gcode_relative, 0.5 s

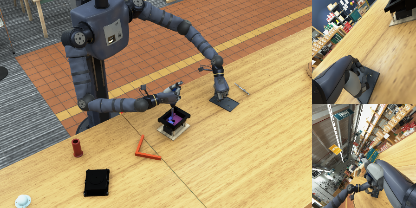R 575 -3 248, -13 99 8, 98 11 14, 0, tips 69 93 80, 21 37 75, 5 30 66, -11 28 64, -28 40 74. L 666 265 13, 7 -6 -100, -78 62 -9, 3, tips 18 -34 106, 18 -61 108, 6 -43 74, -10 -40 66, -21 -39 60. Base. Camera 1418 -1171 1415, -48 56 -67, 76 65 -1

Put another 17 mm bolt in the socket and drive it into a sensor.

T1 G91 G1 X-0.4 Y0.0 Z-1.5
T2 G91 G1 X-0.1 Y0.1 Z-2.2 A0.4 B0.2 C-0.1 S3.5
